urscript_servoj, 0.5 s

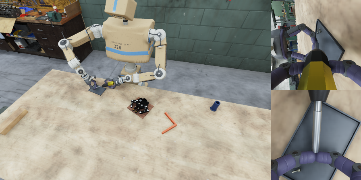R joints 79 48 -101 102 -59 3 126, 340 -243 18, -9 33 -94, 96 26 0, 0, tips 0 -8 129, 0 5 130. L joints 45 16 -96 96 2 -13 46, 312 -139 65, 22 -91 -34, -9 33 -94, 28, tips 0 24 130, 0 -20 130. Torso joints 476. Base. Camera 1049 408 916, -64 -23 -73, -29 96 -5
servoj([1.3734, 0.8441, -1.7627, 1.7761, -1.0359, 0.0574, 2.1956]) # right
rq_move(255) # right
set_thumb([0.000, -0.008, 0.129]) # right
set_index([0.000, 0.005, 0.130]) # right
servoj([0.7905, 0.2847, -1.6783, 1.6711, 0.0347, -0.2270, 0.7997]) # left
rq_move(199) # left
set_thumb([0.000, 0.024, 0.130]) # left
set_index([0.000, -0.020, 0.130]) # left
set_torso([0.476])
set_base([0.000, 0.000, 0.0000])

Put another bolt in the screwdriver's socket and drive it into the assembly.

servoj([1.3750, 0.8403, -1.7609, 1.7793, -1.0359, 0.0581, 2.2006]) # right
set_thumb([0.000, -0.005, 0.129]) # right
set_index([0.000, -0.001, 0.126]) # right
servoj([0.7893, 0.2984, -1.6775, 1.6941, 0.0365, -0.2342, 0.7959]) # left
rq_move(229) # left
set_thumb([0.000, 0.007, 0.122]) # left
set_index([0.000, 0.003, 0.116]) # left
set_base([0.000, 0.000, -0.0001])
